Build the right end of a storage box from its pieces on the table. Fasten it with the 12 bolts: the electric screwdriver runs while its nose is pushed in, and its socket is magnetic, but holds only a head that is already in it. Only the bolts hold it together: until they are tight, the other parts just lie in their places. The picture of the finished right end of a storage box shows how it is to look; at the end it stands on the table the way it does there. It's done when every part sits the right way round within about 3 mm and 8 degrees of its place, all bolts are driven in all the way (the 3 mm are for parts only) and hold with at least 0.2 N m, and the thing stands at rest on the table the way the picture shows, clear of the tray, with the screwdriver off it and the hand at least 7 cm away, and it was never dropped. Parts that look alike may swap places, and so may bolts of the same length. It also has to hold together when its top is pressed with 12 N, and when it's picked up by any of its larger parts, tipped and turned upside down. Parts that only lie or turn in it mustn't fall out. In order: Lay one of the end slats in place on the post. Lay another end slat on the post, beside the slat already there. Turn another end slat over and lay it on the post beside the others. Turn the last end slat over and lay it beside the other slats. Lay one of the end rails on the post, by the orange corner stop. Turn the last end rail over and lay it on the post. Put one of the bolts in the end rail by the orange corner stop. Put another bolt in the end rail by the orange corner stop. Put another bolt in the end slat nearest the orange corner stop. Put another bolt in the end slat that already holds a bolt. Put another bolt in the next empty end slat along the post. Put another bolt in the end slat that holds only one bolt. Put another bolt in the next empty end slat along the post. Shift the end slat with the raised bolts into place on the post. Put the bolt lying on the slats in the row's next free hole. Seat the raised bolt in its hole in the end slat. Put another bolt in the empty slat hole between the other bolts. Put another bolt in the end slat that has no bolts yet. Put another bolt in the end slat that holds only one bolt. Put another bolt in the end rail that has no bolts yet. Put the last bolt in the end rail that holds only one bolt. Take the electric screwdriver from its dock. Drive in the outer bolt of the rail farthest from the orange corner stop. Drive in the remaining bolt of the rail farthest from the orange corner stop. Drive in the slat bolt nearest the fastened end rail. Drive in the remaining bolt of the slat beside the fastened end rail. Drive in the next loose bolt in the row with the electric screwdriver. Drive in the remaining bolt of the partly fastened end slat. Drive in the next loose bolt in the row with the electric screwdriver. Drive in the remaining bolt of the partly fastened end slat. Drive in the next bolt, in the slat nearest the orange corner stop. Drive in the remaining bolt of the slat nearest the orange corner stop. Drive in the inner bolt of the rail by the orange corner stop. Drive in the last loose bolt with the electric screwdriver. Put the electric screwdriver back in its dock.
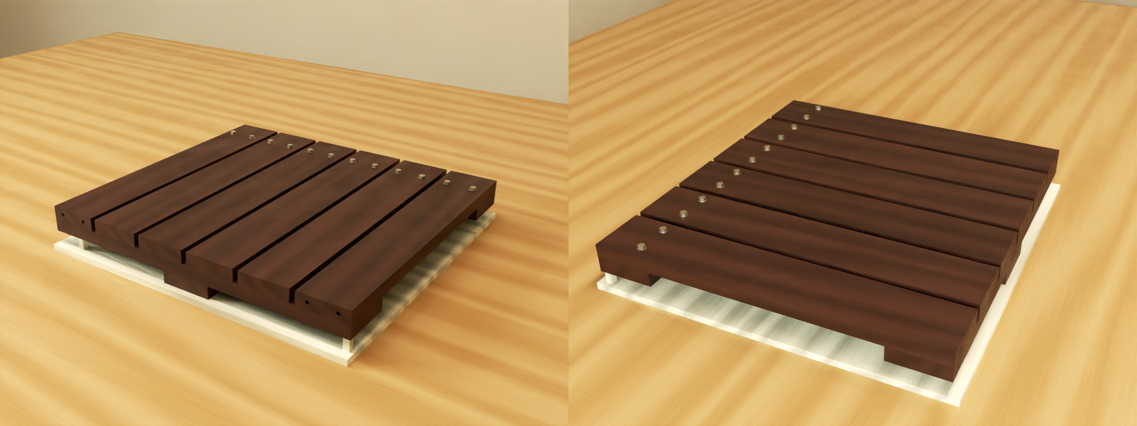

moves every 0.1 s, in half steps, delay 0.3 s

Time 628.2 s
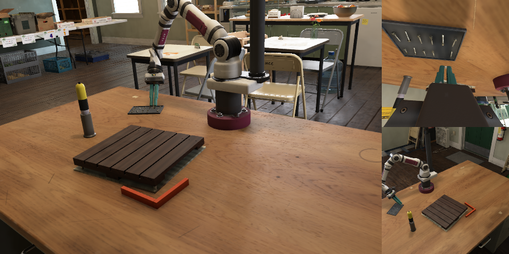C523 R452617599494582443599500489006

R543476407532508493500
R541478411529510493500
R536478419526508494500
R530482430522506494500
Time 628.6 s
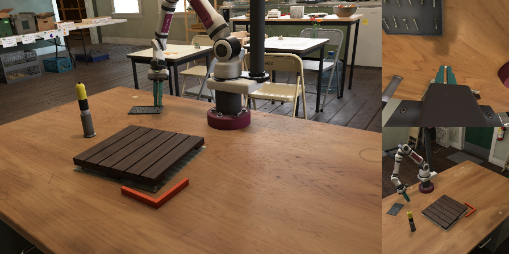C523 R460612581494594466598500482006

R529488440519506495500
R525490447516506495500
R523492451515506494500
R522494453515504494500
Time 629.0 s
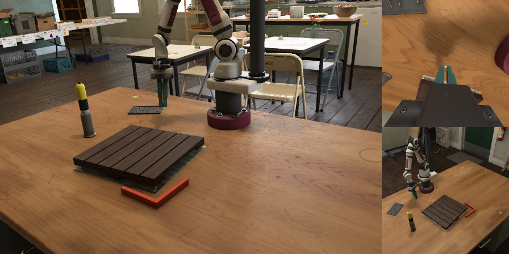C523 R467608566496599484597500477006

R522494453515504494500
R523494451516506495500
R525494447517506494500
R530496439520506493500
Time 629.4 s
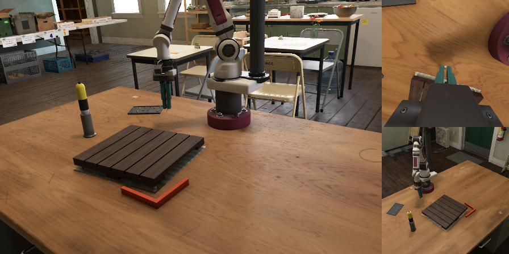C523 R471607556499600496596500474006

R534498427524508490500
R540500417526510490500
R545502408527510488500
R545504404530510487500
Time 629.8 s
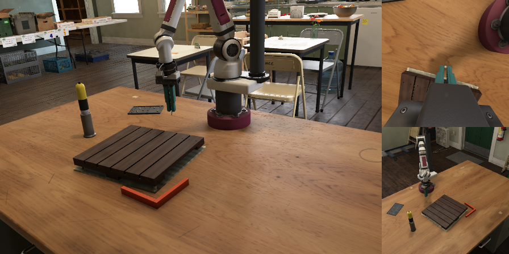C523 R477606544503599512595501469006

R544504401531512485500
R544504401529512484500
R547504400529512484500
R546508405529512484500
